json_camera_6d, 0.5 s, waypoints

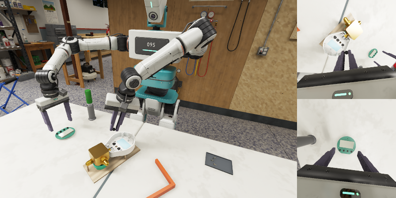R -468 130 735, -2 89 45, -48 38 -79, 92. L -152 127 617, -35 77 53, -92 -18 -35, 14. Base. Camera 540, 4 -89 -45
{"right": {"position": [-0.468, 0.130, 0.735], "rotation": [0.875, 0.235, -0.424, -0.484, 0.380, -0.788], "gripper": 0.092}, "left": {"position": [-0.152, 0.127, 0.617], "rotation": [0.171, 0.608, -0.775, -0.920, -0.184, -0.347], "gripper": 0.014}, "base": [0.000, 0.000, 0.000]}

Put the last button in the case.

{"right": {"position": [-0.468, 0.137, 0.738], "rotation": [0.876, 0.248, -0.414, -0.481, 0.383, -0.789], "gripper": 0.092}, "left": {"position": [-0.150, 0.174, 0.622], "rotation": [0.681, 0.380, -0.626, -0.730, 0.274, -0.626], "gripper": 0.012}, "base": [0.000, 0.000, 0.000]}
